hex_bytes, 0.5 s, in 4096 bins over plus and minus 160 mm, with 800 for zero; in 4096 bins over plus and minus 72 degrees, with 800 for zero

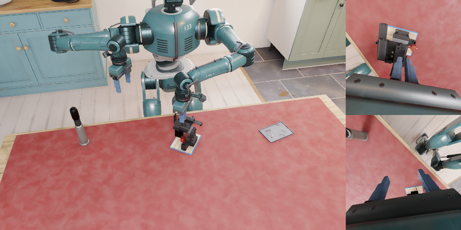R -237 757 1030, 0 100 0, 42 0 91, 72. L 33 860 911, 0 100 0, -42 0 -91, 9. Base. Camera 1029, -1 68 74, 100 1 0

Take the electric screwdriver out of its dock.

8097F77F38008008005938028067CC800800800E08800800800
